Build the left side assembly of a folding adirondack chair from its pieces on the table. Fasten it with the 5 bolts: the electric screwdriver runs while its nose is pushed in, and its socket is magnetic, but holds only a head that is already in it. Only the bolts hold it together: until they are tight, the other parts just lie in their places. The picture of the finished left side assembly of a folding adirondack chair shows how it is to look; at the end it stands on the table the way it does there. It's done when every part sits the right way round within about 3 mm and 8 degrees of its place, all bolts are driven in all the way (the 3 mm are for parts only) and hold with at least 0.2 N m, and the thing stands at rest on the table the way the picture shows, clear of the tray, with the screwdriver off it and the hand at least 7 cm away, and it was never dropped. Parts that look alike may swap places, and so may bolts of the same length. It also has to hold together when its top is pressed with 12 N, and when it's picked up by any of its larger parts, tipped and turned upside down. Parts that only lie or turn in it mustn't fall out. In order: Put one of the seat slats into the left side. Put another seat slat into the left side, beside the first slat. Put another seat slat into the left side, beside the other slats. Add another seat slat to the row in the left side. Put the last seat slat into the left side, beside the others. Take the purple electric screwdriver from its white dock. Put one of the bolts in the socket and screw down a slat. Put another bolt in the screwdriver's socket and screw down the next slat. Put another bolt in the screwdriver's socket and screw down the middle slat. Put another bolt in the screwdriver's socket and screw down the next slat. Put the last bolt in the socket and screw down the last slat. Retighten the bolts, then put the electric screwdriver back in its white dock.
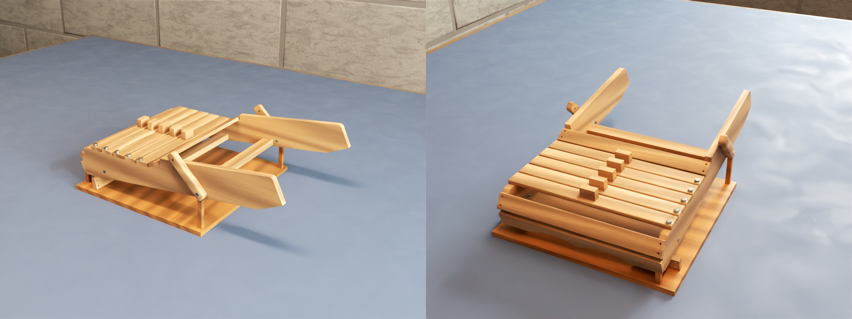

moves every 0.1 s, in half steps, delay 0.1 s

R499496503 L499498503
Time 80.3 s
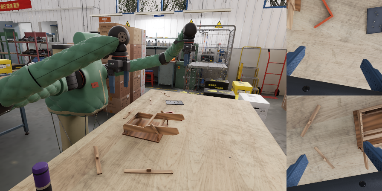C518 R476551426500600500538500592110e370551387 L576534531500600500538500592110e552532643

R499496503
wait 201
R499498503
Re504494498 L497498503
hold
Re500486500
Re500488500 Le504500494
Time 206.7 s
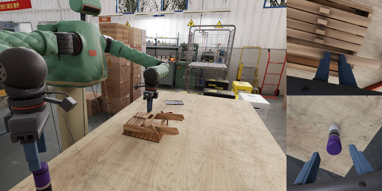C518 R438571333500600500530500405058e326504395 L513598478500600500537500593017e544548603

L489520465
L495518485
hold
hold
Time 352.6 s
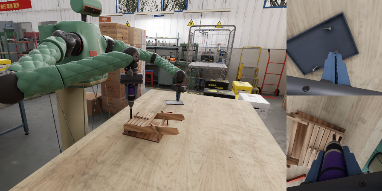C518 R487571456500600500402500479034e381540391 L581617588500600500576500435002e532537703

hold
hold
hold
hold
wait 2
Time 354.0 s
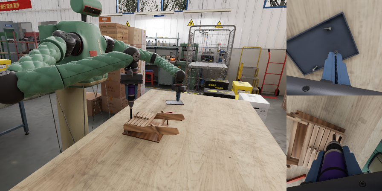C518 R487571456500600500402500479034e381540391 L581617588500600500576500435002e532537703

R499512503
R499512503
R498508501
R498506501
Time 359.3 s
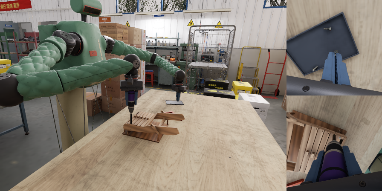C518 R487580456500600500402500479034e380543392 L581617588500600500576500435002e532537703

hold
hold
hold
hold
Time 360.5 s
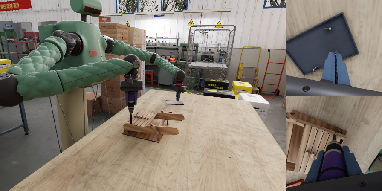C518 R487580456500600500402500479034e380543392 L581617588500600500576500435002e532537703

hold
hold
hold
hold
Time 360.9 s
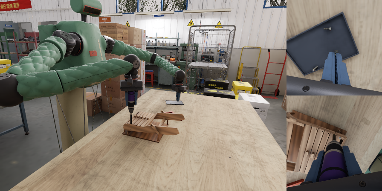C518 R487580456500600500402500479034e380543392 L581617588500600500576500435002e532537703

hold
hold
hold
hold
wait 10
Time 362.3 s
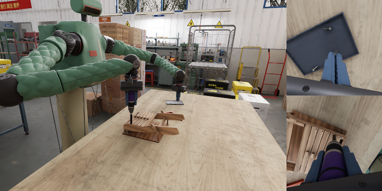C518 R487580456500600500402500479034e380543392 L581617588500600500576500435002e532537703

hold
hold
hold
hold
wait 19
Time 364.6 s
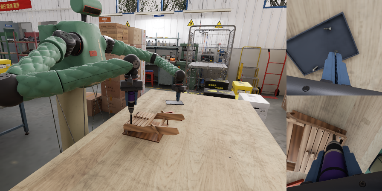C518 R487580456500600500402500479034e380543392 L581617588500600500576500435002e532537703

L497492497500502500500
R499498498 L492480492497506499500
R500496491503500501500 L482470479495512498500
R503496483511500504500 L465466461489524496500
R507500475518500505500 L451470443486536493500
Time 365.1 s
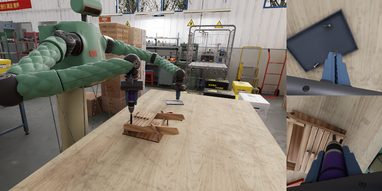C518 R487579456499600501402500479034e380543392 L580614587501600498573498432002e532536703

R508502468523500507500 L442476434483548490500e508504488
R508504468526500508500 L441482432479554487500
R508506468526502508500 L441484432477560484500
R507508471525500507500e501504502 L443484436478562479500
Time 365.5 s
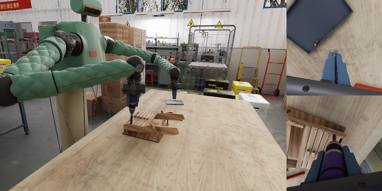C518 R489580450492597524402497479034e376543392 L568609572505599484543483411002e533537702

R508508473525500507500 L443486436477566473500
R506504480520500506500 L447488438478564470500
R504500485515500504500 L446492437477564468500
R503494492508500503500 L448492436478564464500e504512485
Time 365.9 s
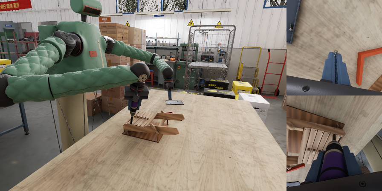C518 R491582444487590542402495478034e375544392 L556606558512593465495466406002e533539701

R501490497505500502500 L450494437480562461500
R500480504 L450494437481560458500
R501466506502498499500 L452496436483558457500
R510454517500494496500 L451496434484554454500
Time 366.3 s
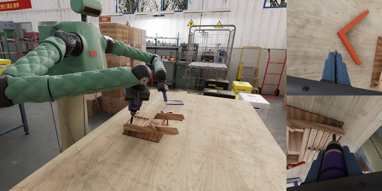C518 R491580444486588544403495478034e376544392 L548606546517584449451462421002e533541699

R529450540501486493500 L450496432485550452500
R545458563504478489500 L450494432486544454500
R555468576505470487500 L452490431487540456500
R560480581505466482500 L454492435489534461500
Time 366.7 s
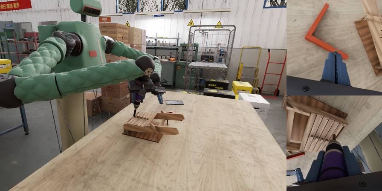C518 R496572451486588544405500469034e384545393 L538605532521572434417478449002e535546692

R562484586506464480500 L460492443493524468500
R561484584506462480500 L468492457495516478500
R562482586506460480500 L475494467495512485500
R561482584506460480500 L483496481496506491500
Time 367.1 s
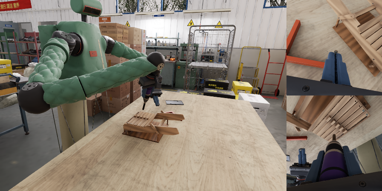C518 R509569467486589544417513446034e403552398 L530604519524563426406497467002e537552683

R560484585506462480500 L492496492498502496500
R561486583506466480500
R557488580505468482500
R552492578505474487500
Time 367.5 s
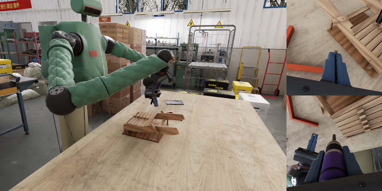C518 R524567486486588544440528425034e427557408 L528604516524561425405500470002e538553681

R541500567504482489500
R526510554502490495500 L496498502
R514514536501494497500
R503512521
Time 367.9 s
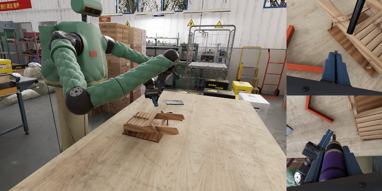C518 R531568498486588544450532420034e435559414 L528604517524561425405500470002e538553681

hold
R496500502
hold
hold
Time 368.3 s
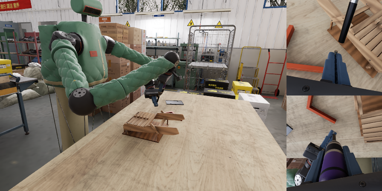C518 R532570501486588544451533419034e436561415 L528604517524561425405500470002e538554681

hold
hold
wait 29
R500502504
R501512508
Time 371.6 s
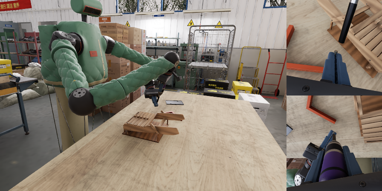C518 R532570501486588544451533419034e436561415 L528604517524561425405500470002e538554681

R500516511
R500512509
R498506505 L498496501
hold
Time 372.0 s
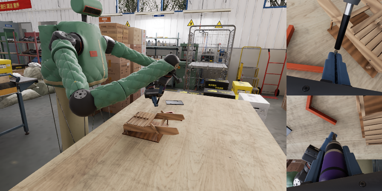C518 R532574502486588544451533419034e437562416 L528604517524561425405500470002e538553681

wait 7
R498496501
R497498503
R498500505
hold
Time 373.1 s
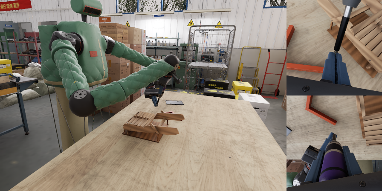C518 R532574502486588544451533419034e436563416 L528603517524561425405500470002e538553681

R498498501501496497500
R497496499504474485500
R496498502508448473500
R496498502511434467500
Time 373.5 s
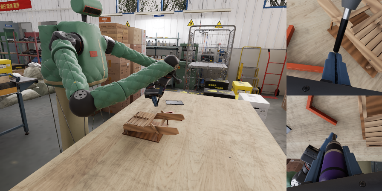C518 R532575503486588544459536416034e436563416 L528604517524561425405500470002e538553681

R498498501511432467500
R498498501512430464500
R498498501511432465500
R496500502512430464500
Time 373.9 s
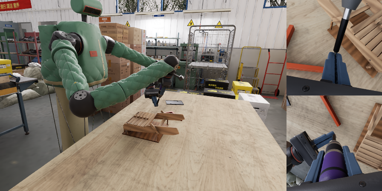C518 R532575503486588545518547413034e436564417 L528604517524562425405500469002e538553681

R498500501512430464500
R499498503512430464500
R499498503512430464500
R497498503512430464500
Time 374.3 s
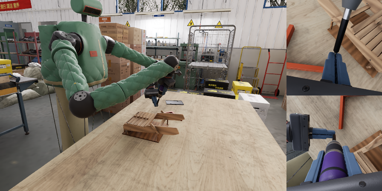C518 R532575503486588545567542439034e436564417 L528604517524562425405500469001e538553681

R497498503511442471500
R497496503506470484500
hold
R498498501502500499500
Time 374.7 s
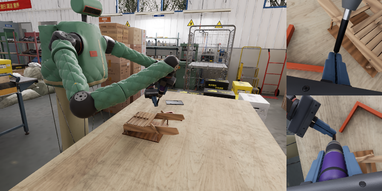C518 R532575503486588545589531466034e436565417 L528604517524562425405500469001e538553681

hold
hold
R497496503e505488496
hold
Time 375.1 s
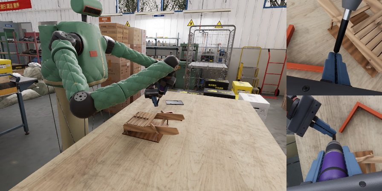C518 R532575502486588545589532467034e436564417 L528604517524562425405500469002e538553681

hold
hold
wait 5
R498498501
R498498501500520509500
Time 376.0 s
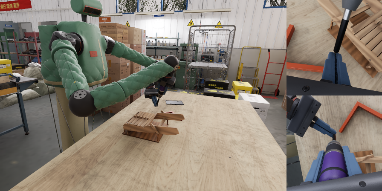C518 R532575503486588545589531466034e436563416 L528604517524562425405500469002e538553681

R498498501495546524500
R498496501490564533500
R499496503489570535500
R497496503489572535500
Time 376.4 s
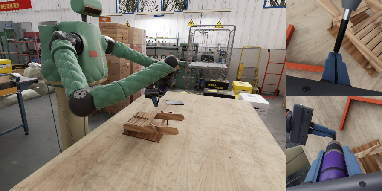C518 R532575502485588545562544435034e436562416 L528604517524562425405500469002e538553681

R497498503489572535500
R496498502489570535500
R498496501489572535500
R498496501489572535500
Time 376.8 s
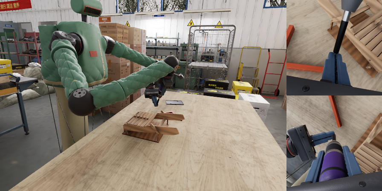C518 R532575503486588545511547412034e436561415 L528604517524561425405500470001e538553681

R499496503488570536500
R499496503489568533500
R499496503490564531500
R498498501494542520500
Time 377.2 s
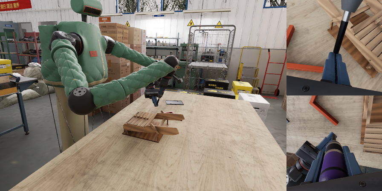C518 R532575503486588545463537415034e436560415 L528604517524561425405500470001e538553681

hold
hold
hold
Re505490498
hold
